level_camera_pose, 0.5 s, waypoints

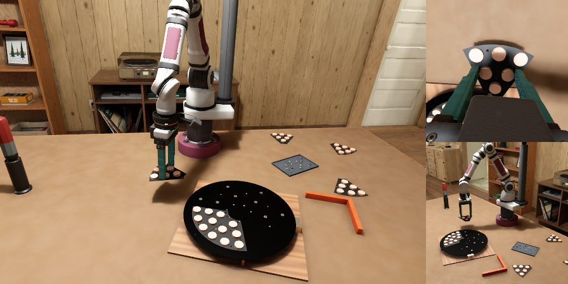R -115 430 658, -2 100 1, 22 0 97, 56. Camera 520, 2 46 89, 100 -4 0
R471607415498600501522500597056

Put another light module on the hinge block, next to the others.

R499609402500600500551500586046
